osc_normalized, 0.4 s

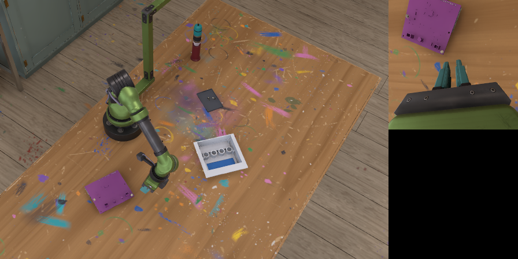R 282 -212 69, -35 -13 -93, -16 98 -8, 17. Camera 841 -889 1657, -29 51 -81, 83 56 6

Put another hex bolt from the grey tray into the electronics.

[0.298, 0.455, 0.022, 0.040, -0.298, -0.156, 0.63]
